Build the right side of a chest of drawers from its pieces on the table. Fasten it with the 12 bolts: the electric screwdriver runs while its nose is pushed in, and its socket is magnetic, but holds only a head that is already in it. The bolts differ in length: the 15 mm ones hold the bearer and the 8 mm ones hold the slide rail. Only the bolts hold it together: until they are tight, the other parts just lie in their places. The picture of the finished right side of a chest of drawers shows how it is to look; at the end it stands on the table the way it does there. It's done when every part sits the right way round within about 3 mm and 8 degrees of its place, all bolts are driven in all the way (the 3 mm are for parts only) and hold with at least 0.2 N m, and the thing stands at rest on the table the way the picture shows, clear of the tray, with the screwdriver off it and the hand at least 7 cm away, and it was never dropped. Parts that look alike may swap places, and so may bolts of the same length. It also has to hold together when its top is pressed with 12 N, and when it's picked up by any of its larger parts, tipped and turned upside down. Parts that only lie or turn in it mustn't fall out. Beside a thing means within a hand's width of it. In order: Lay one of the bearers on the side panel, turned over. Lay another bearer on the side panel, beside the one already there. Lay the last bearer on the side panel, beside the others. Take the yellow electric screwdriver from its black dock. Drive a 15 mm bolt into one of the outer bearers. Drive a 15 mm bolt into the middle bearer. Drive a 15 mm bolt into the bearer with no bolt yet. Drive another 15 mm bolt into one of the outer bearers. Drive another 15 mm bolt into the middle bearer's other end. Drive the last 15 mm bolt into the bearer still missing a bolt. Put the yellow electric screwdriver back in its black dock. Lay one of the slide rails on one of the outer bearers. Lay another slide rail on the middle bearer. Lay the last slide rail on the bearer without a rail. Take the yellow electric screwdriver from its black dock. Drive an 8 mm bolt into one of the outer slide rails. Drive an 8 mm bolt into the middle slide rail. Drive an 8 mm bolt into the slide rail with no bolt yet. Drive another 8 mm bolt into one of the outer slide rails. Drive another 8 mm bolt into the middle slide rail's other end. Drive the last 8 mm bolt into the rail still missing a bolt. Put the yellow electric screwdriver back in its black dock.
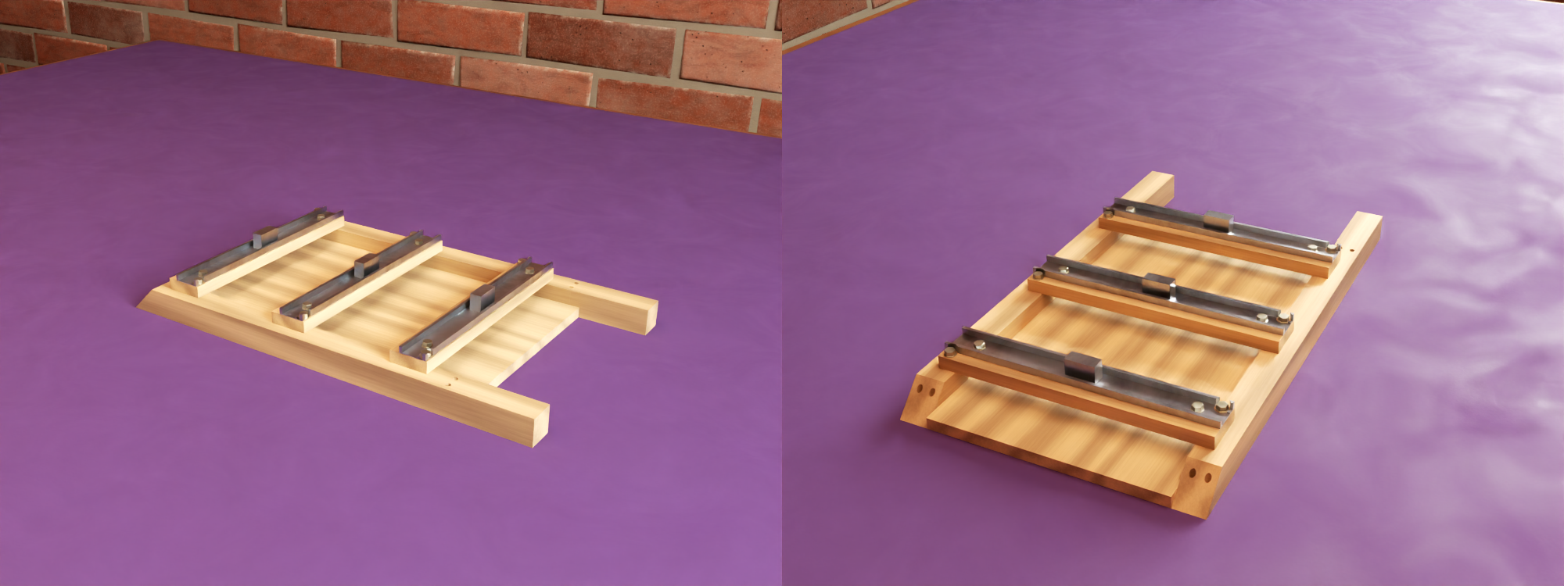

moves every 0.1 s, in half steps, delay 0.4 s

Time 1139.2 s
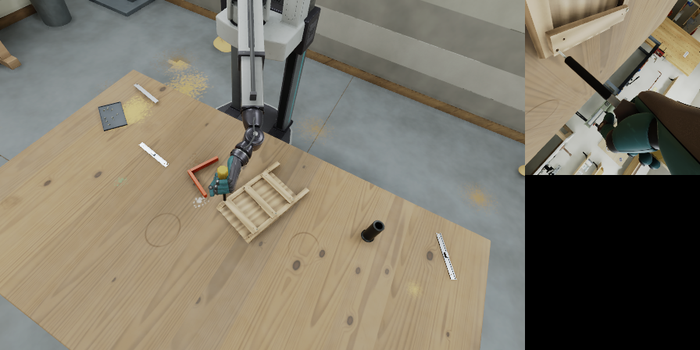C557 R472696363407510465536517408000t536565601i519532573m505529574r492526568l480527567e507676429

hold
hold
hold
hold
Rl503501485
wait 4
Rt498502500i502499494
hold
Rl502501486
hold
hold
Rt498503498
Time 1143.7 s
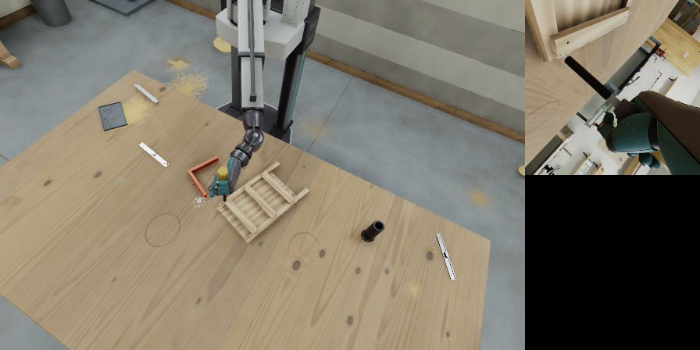C557 R472698363407510465536517408000t536565602i519532573m505529574r492526568l480528567e507677429

R498504500
R498498500
hold
hold
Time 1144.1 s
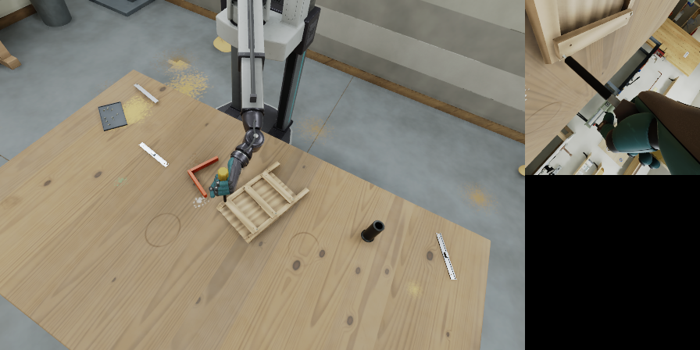C557 R472699363407510465536517408000t536565602i519532573m505529574r492526568l480527567e507678429

Ri502499494
hold
hold
hold
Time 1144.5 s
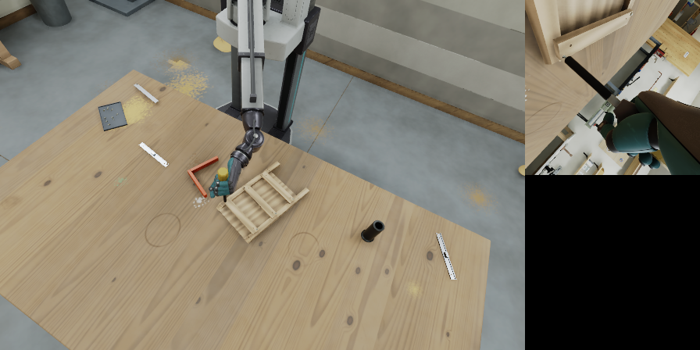C557 R472699363407510465536517408000t536565602i519532573m505529574r492526568l480527567e507678429

Ri501499494
Rr500502491
hold
hold
hold
hold
hold
hold
Rr499501491
Ri500499494
hold
hold
Rt498502499r500501491
hold
hold
Ri501498494
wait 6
Rr501501491
hold
Ri501499494
Rr500500491
hold
hold
hold
Ri502499494
hold
hold
hold
hold
hold
Ri501500494
hold
hold
hold
hold
hold
Rr499501491
hold
Rt498503498
hold
hold
Ri500499494
hold
Rr500501492
Rt498502499
Ri501499494
hold
hold
hold
hold
Rr501501491
hold
hold
hold
hold
Rr500501491
hold
hold
Ri502499494
Rt499502499
Rr499501491
hold
hold
Ri501499494
hold
R496500498
hold
hold
hold
R498498498
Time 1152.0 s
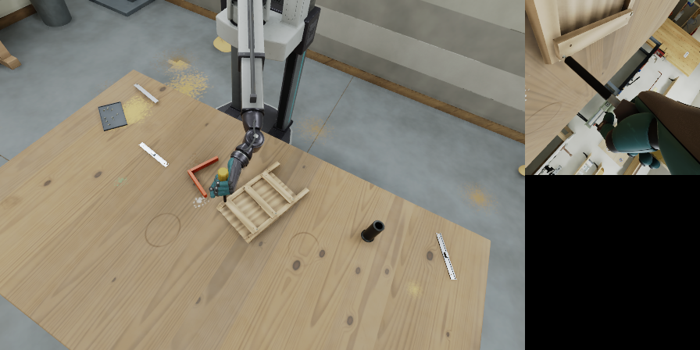C557 R472699363407510465536517408000t536565601i519531574m505529574r491526568l480528567e507678429

Rt498503499i500499494r500501491
hold
hold
hold
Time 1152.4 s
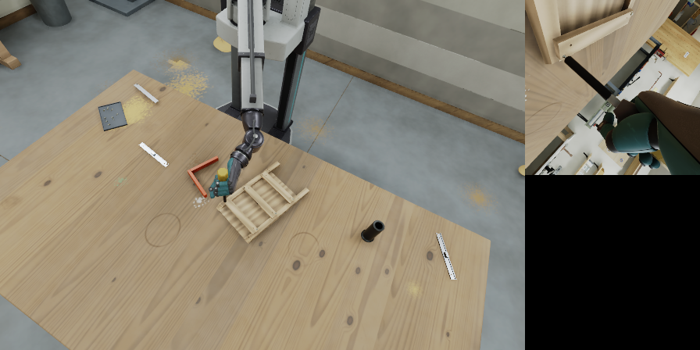C557 R472699363407510465536517408000t536565601i519531574m505529574r491526568l480528567e507678429

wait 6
Rt498502499r501501492
hold
Ri501499494
Rl502500485
hold
Rr500501491
hold
hold
hold
Rr499501491
hold
hold
Rl503501485
Ri502498494
hold
hold
hold
Ri501499494
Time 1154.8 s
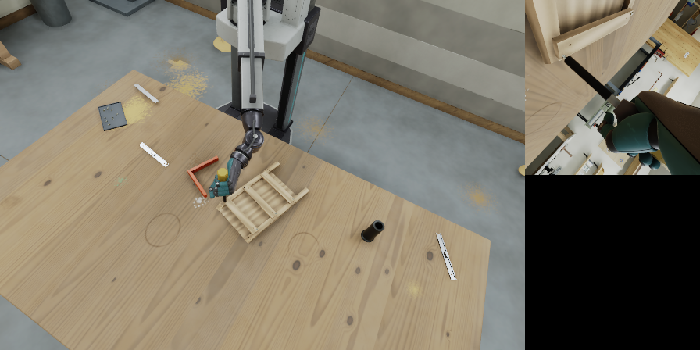C557 R472699363407510465536517408000t536565602i519532573m505529574r491526568l480527567e507678429

hold
Rr500502492
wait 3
Rt498503499
hold
hold
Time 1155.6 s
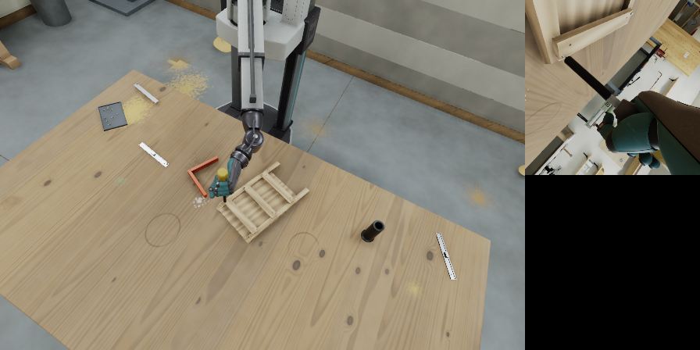C557 R472699363407510465536517408000t536565602i519531574m505529574r492526568l480528567e507678429

Rr500501491l502501486
hold
Ri500500494
hold
Rt498503498
hold
Rt498503498i501499494
hold
hold
hold
hold
Rr500500491
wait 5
Ri502499494
hold
hold
hold
hold
Ri501499494
Rl502500485
hold
hold
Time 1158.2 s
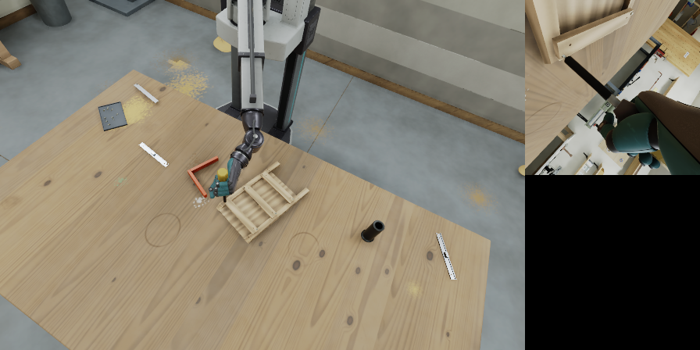C557 R472699363407510465536517408000t536565602i519532573m505529574r492526568l480528567e507678429

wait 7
Rt499502499
Rl503501485
hold
hold
Ri500499494
hold
R496500498
Rr501501491
Rt498502499
R498500500
Rl502501486
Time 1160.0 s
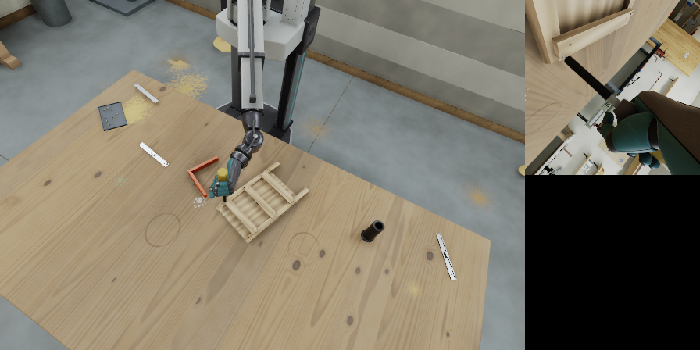C557 R472699363407510465536517408000t536565602i519531573m505529574r492526568l480528567e507678429

Rr500501492
hold
Ri501499495
hold
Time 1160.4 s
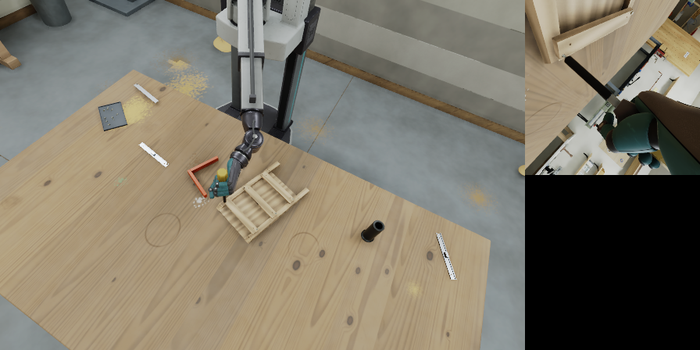C557 R472699363407510465536517408000t536565602i519532573m505529574r492526568l480528567e507678429

hold
Rr499501491
hold
hold
hold
hold
hold
hold
Rt498502499
hold
Ri502499494
Rr500501491
hold
hold
hold
hold
hold
Ri501499494
Rt498503499
Rr501501492
hold
hold
hold
hold
Rt498503498r500501491
Ri500499494
hold
hold
hold
Rr499501491
hold
hold
hold
Ri501499495
hold
hold
hold
hold
Rr500501492
hold
Ri502499494
hold
hold
hold
hold
Rr501501491
hold
Ri501499494
hold
hold
Rr500501491
hold
hold
hold
Rr499501491
Ri500499494
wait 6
Rr500501491
Ri501499495
hold
hold
hold
R498502500
R496504500
R496506500
Ri502499494r501501491
R498506498
hold
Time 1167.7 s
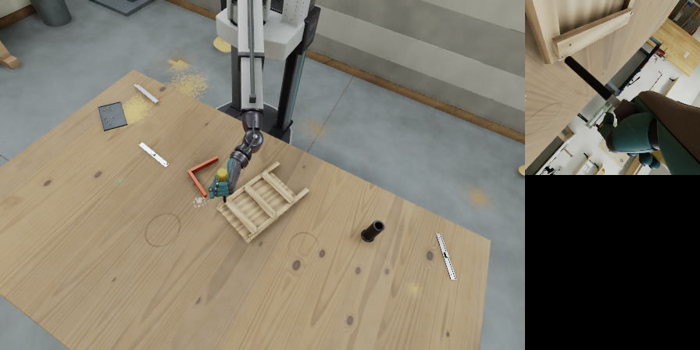C557 R472699363407511465536517408000t536565602i519531574m505529574r491526568l480527567e507678429

R498506498
hold
R498506500
Rr500501491
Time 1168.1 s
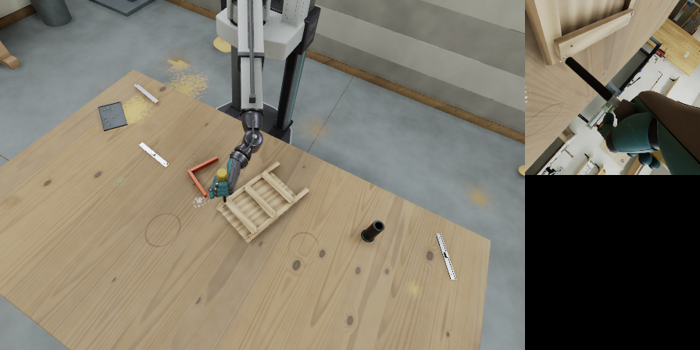C557 R472700363407511465536517408000t536565602i519531574m505529574r492526568l480527567e507678429

R498506498i501499494
R498506498
hold
R498506498
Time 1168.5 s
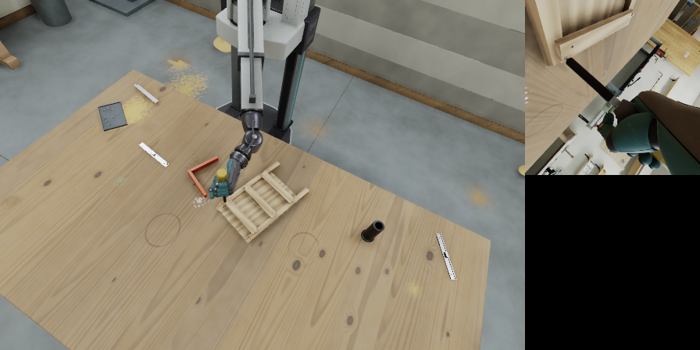C557 R472700363407511465536517408000t536565602i519531574m505529574r492526568l480527567e507679429

R498508498
hold
hold
Rr500501491
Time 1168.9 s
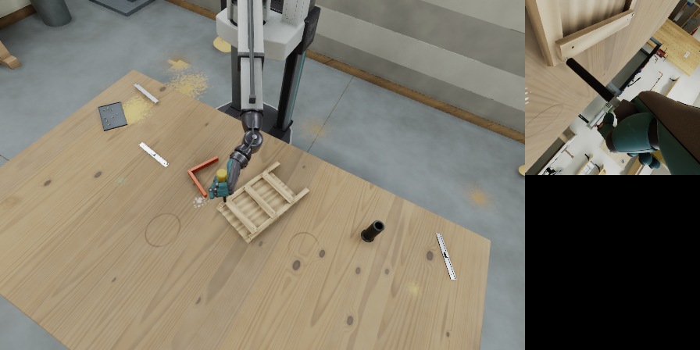C557 R472701363407511465536517408000t536565602i519531574m505529574r492526568l480527567e507679428

hold
R498506498
hold
R496508500
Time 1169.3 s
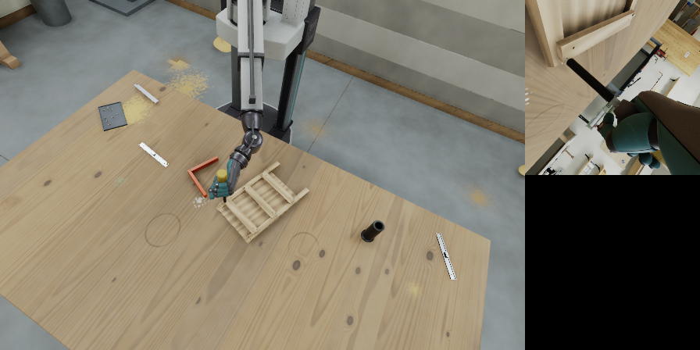C557 R472701363407511465536517408000t536565602i519531574m505529574r492526568l480527567e507679428

hold
R498506498i500499494
hold
hold
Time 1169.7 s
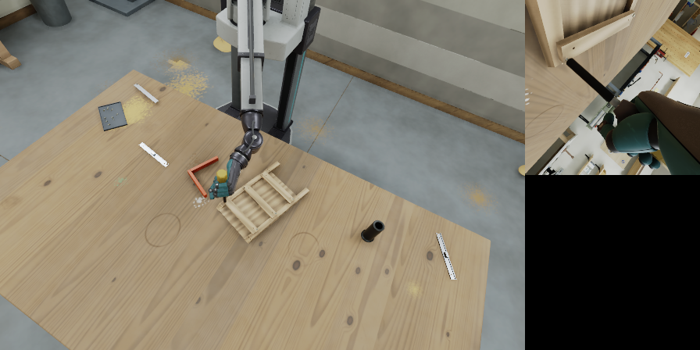C557 R472701363407512465536517408000t536565602i519531574m505529574r492526568l480527567e506679429

hold
hold
hold
hold
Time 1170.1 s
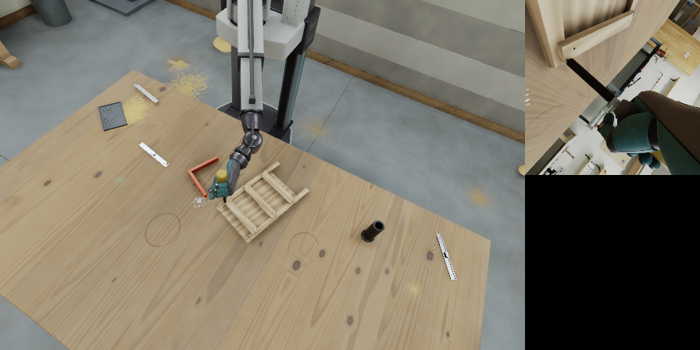C557 R472701363407512465536517408000t536565602i519531573m505529574r492526568l480527567e506679428

Ri501500494
hold
hold
hold
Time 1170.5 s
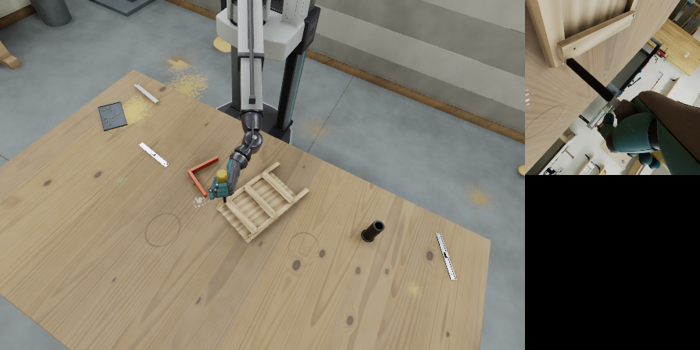C557 R472701363407512465536517408000t536565602i519531573m505529574r492526568l480527567e506679428

R498506498
R498508498i502499495
hold
hold
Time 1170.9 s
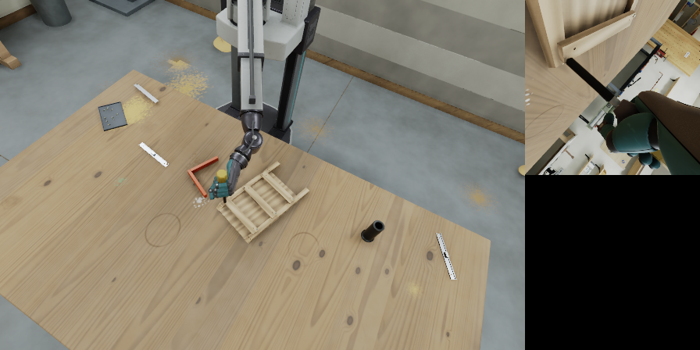C557 R472701363407512465536517408000t536565602i519532573m505529574r492526568l480527567e506679428

hold
R496506500
hold
R498508498
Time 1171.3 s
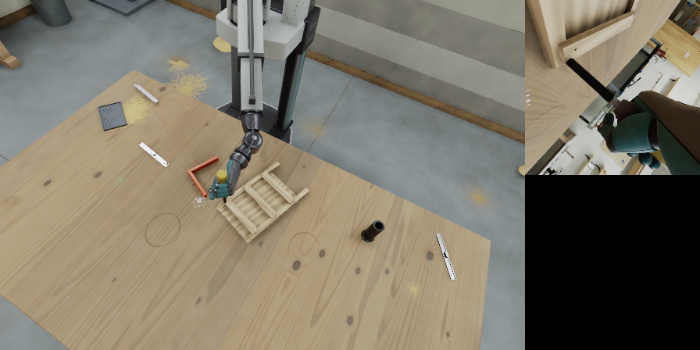C557 R472702363407512465536517408000t536565602i519532574m505529574r492526568l480527567e506680428

Rr499501491
Ri501499494
hold
hold
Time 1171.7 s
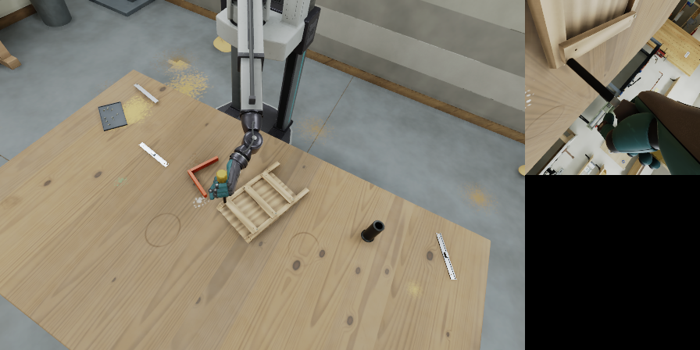C557 R472702363407512465536517408000t536565602i519532574m505529574r492526568l480527567e506680428

Rr500501491
R498506500l502501485
Rr501501491
R496508498
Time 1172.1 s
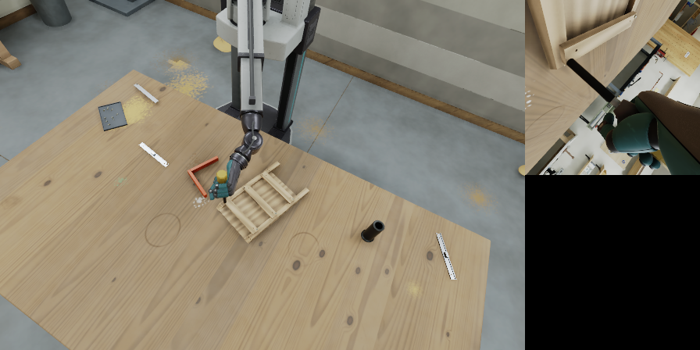C557 R472702363407512465536517408000t536565602i519531574m505529574r491526568l480527567e506680428

hold
hold
hold
hold
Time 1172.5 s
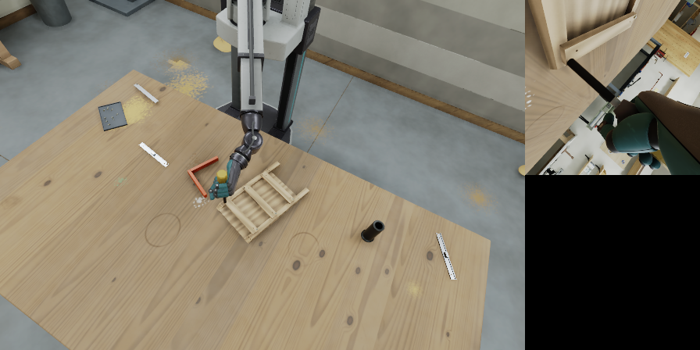C557 R472702363407512465536517408000t536565602i519532574m505529574r492526568l479528567e506680428

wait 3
Rl503501484
R498500500
R498492500
R494494492508502502500i500499494
R489502479522500497500
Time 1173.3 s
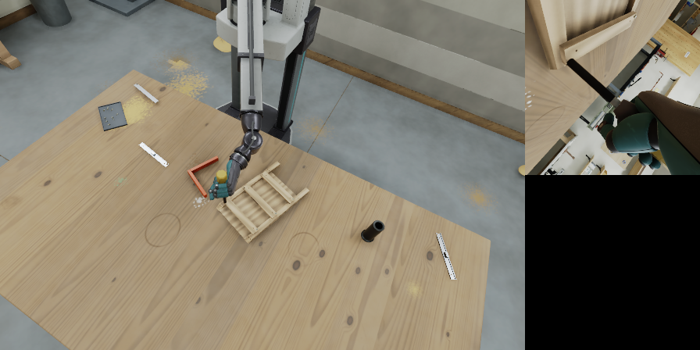C557 R471702363407512465536517408000t536565602i519532574m505529574r492526568l479528567e506680428

R486508471530500492500
R486512469533500490500i501499494
R486516469533498490500
R486520469533498488500
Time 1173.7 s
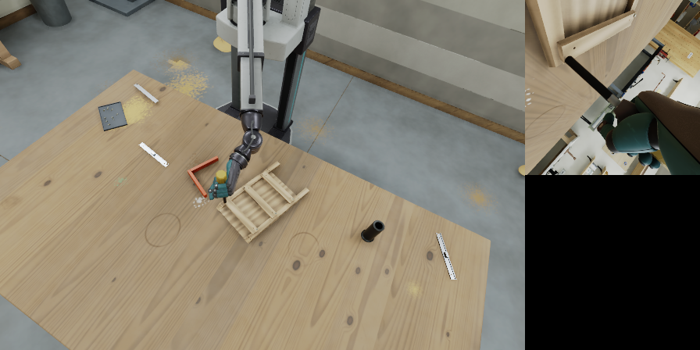C557 R471702361407516467536523410000t536565602i519532574m505529574r492526568l480528567e506677426

R489512477523498491500
R493500484
R495492490502500500500
R496486492
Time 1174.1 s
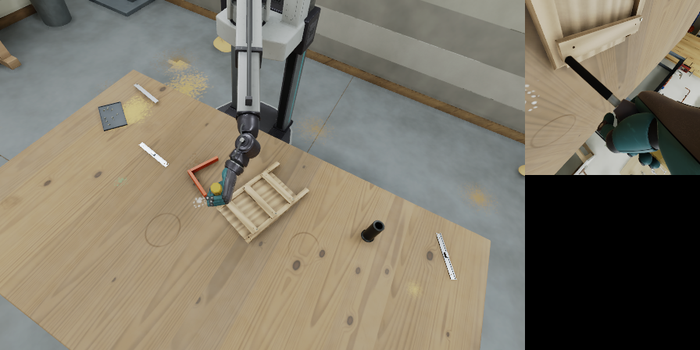C557 R469705355409530472539541417000t536565602i519532573m505529574r492526568l480528567e502670415

R496486494
R498492498
hold
hold
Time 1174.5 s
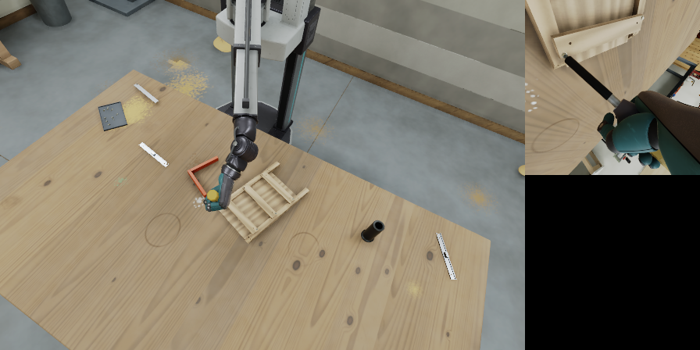C557 R468705352409533473540544420000t536565602i519532574m505529574r492526568l480528567e501667411

hold
Rr499501491
Rl502500484
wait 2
Rt499502499r500501491
hold
Ri502499494l503501484
hold
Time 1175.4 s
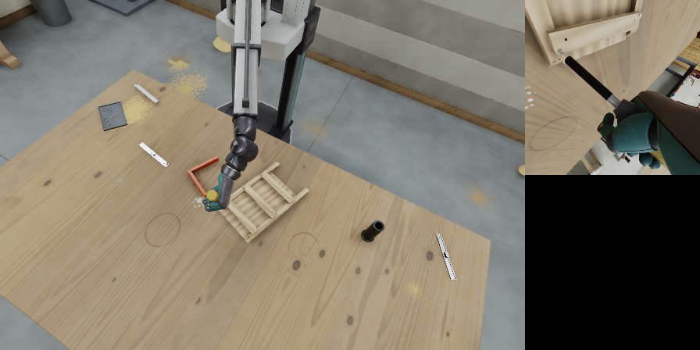C557 R468704352409533473540544420000t536565602i519532574m505529574r491526568l480528567e501667411

hold
hold
Ri501499494
hold
hold
hold
Rr501501491
Ri500499494
hold
hold
hold
hold
Rr500501491
hold
hold
hold
Rt498503499r499500491
hold
hold
hold
hold
Rr500501491
hold
hold
Rt497503498
hold
hold
Ri501498494
Rt498502499
hold
Ri502499494l502500485
Rr501501491
hold
hold
hold
Rt499503499r500501491
hold
hold
hold
Rt498503498l503501484
Ri501499493
hold
hold
Rr499501491
hold
Ri500499494
hold
hold
Rl502501485
hold
hold
Rr500501492
Ri501500494
hold
hold
hold
Rr501501491
hold
hold
Rl503501485
Ri501499494
hold
Rr500501491
hold
hold
hold
Rr499501491
hold
Rl502500485
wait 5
Rt498502499i501498494
hold
Rr500501492
hold
hold
Rl503501485
hold
Rr501501491
Rt498503498
hold
Ri501499493
hold
hold
Rr500501491
hold
hold
hold
